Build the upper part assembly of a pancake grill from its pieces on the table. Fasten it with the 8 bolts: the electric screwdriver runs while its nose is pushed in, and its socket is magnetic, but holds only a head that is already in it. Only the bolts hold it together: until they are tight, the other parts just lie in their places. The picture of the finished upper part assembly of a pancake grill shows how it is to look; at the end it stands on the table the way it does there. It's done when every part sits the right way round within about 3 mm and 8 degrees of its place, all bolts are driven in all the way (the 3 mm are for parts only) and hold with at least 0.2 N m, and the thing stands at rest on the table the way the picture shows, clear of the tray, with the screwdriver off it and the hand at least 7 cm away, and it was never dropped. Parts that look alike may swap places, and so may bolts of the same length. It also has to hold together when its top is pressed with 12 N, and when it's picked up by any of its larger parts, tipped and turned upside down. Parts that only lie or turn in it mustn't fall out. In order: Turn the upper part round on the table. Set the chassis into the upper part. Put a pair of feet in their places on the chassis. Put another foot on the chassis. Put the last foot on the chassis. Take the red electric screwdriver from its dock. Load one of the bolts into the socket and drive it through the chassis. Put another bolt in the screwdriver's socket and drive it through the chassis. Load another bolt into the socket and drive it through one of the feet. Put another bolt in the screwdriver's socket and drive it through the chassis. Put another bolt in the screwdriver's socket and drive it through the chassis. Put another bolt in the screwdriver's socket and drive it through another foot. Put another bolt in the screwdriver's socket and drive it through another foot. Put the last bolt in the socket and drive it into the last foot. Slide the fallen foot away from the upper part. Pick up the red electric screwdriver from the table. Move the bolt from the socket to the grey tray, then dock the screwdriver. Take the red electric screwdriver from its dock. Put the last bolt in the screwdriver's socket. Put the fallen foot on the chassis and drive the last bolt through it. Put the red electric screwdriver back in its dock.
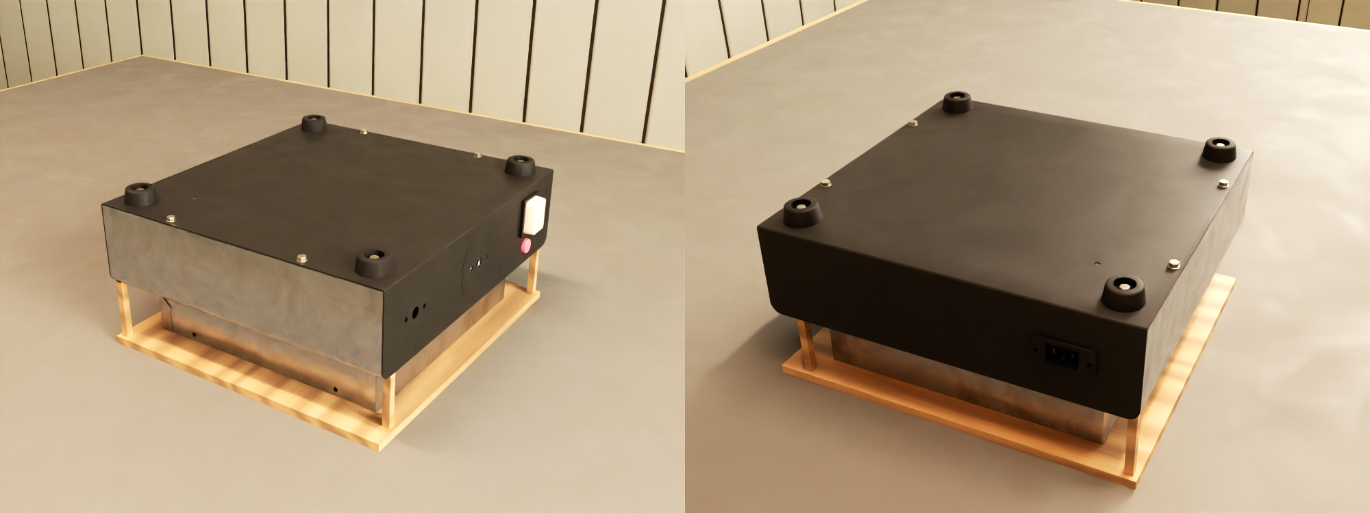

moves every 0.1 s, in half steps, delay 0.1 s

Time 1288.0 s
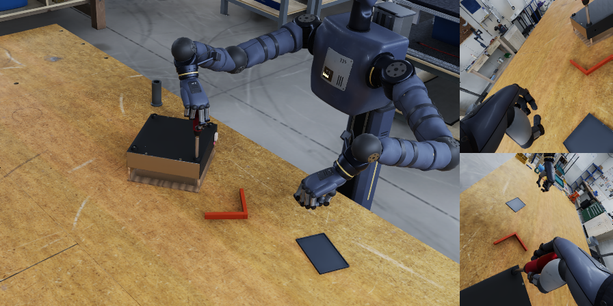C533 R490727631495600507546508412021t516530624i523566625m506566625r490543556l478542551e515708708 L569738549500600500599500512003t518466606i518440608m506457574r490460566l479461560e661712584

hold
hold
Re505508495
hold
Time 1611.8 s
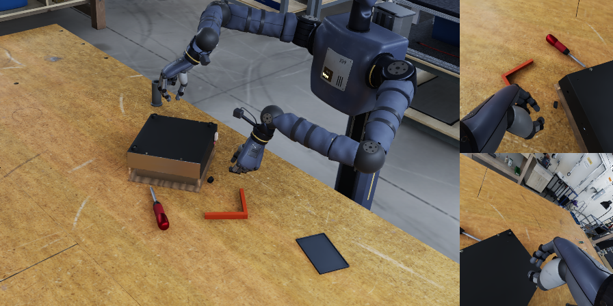C533 R468727671499600500401499484014t515532624i523561625m506561625r490540566l479539559e500686756 L519767636461574554517448583012t515472624i516434625m506457572r490460564l479461558e612724592

L498500501484518504500t500492499i500506499m500499500r500499500l500499500
L498500501480524505500t501485497i502514497m500500498r500499498l500499498e495484496
L497502503478528504500t499500500i500501500m500500501r500500501l500500501
L497502503478528504500l500500501
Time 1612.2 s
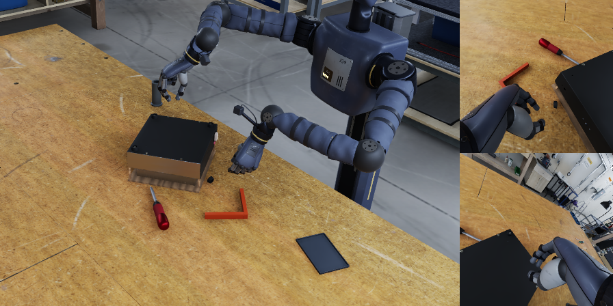C533 R468727671499600500401499484014t515532624i523561625m506561625r490540566l479539559e500686756 L519767637466579551529457585006t516468623i516438624m506456573r490459565l479461558e612722592

L497500503478528504500t499508502r500500502
L496500501476528504500
L497500503476530506500
L497502503476530506500
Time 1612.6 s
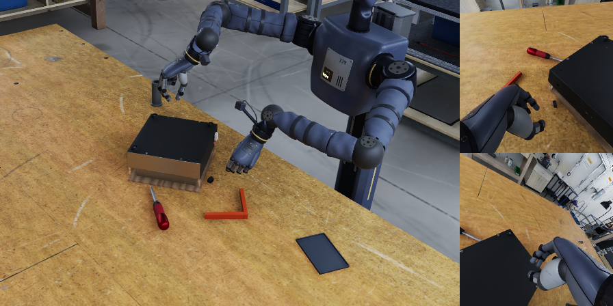C533 R468727671499600500401499484014t515532624i523561625m506561625r490540566l479539559e500686756 L518768637474586544548472583012t515473624i516435625m506457574r490459566l479461560e610720592

L498502501476528504500r500501500
L498502506478528504500
L498500506478528504500e497486497
L497502503476528506500
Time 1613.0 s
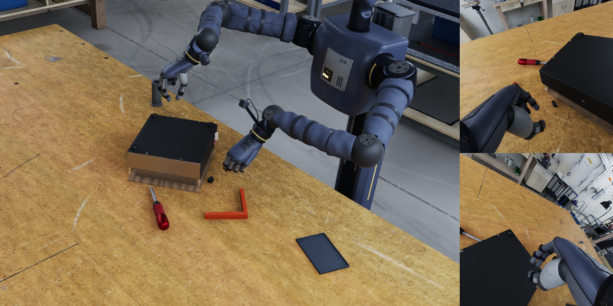C533 R468727671499600500401499484014t515532624i523561625m506561625r490540566l479539559e500686756 L518769637480592533566488574012t515473625i516434625m506457574r490460566l479461560e610719592

L497502503476530506500
L499502504476530504500
L499502502476528504500
L499502504478528506500
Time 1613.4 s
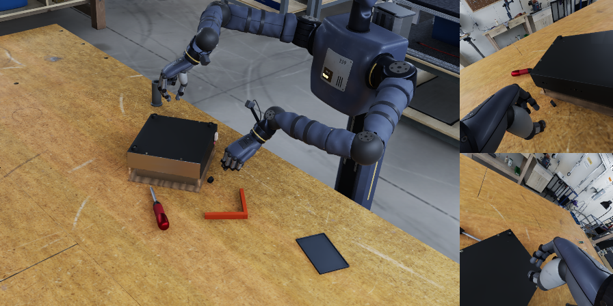C533 R468727671499600500401499484014t515532624i523561625m506561625r490540566l479539559e500686756 L518769637482596520581503559012t515473625i516434625m506457574r490460566l479461560e609716591

L499504504478530504500e501486498
L499502504476530504500
L499502504476528506500
L498504506478528506500
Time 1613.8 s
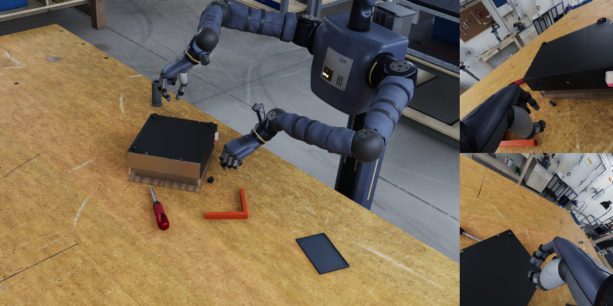C533 R468727671499600500401499484014t515532624i523561625m506561625r490540566l479539559e500686756 L517770638482598507591514538012t515473625i516434625m506457574r490460566l479461560e609713591

L497504503478530504500
L499504504476530504500
L497504503476528504500e497486497
L497504503478528506500
